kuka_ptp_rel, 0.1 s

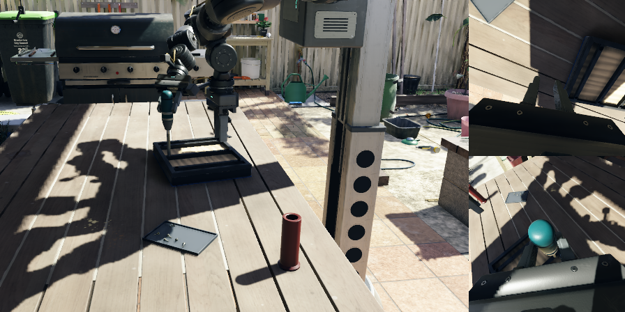R joints 67 23 -98 98 -22 -15 -107, 520 50 199, 23 74 -63, 95 -30 -1, 36. L joints 85 44 -113 129 -71 -19 7, 368 281 181, 0 0 -100, 25 -97 0, 28. Torso joints 858. Base. Camera 453 1439 543, -10 -93 -34, -99 10 2

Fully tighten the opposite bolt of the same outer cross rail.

R: PTP_REL {A1 0.13, A2 0.01, A3 0.07, A4 0.05, A5 -0.15, A6 0.04, A7 0.15}
R: GRIP(0.4)
L: PTP_REL {A1 0.00, A2 -0.01, A3 0.01, A4 -0.07, A5 0.01, A6 0.04, A7 -0.05}
